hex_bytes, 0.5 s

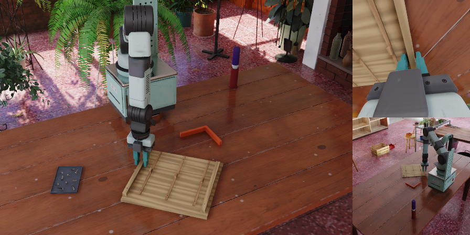R -118 1039 1316, 0 100 -1, -96 0 27, 26. Camera 1068, 1 54 84, 100 -2 0

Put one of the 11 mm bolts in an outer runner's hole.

91A99C5B880580086365D
